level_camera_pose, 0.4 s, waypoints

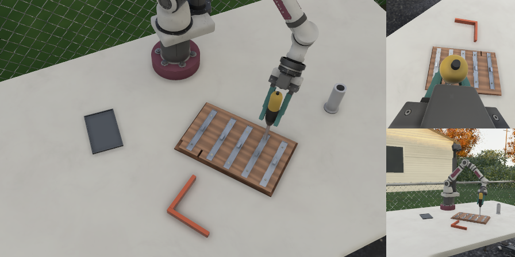R 215 930 662, -31 78 -54, -87 0 49, 32. Camera 1071, 0 83 56, 100 0 0
R554732415469578446413500549032

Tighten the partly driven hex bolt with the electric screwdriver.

R554733416469578446413500549000
